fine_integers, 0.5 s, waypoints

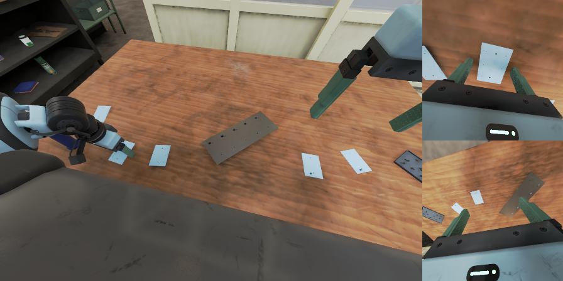R 395 -176 1075, 0 0 -100, 0 100 0, 110. L 361 399 776, 8 -1 -100, 10 100 0, 84. Base. Camera 199 15 1240, 51 12 -85, 22 -97 0
39467,-17583,107458,4,-31413,32,11000,36123,39938,77567,1527,30595,-105,8400,0,0,0

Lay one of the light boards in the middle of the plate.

39474,-17586,107452,4,-31411,31,11000,36109,39934,77298,1496,30685,-97,5700,1,0,0
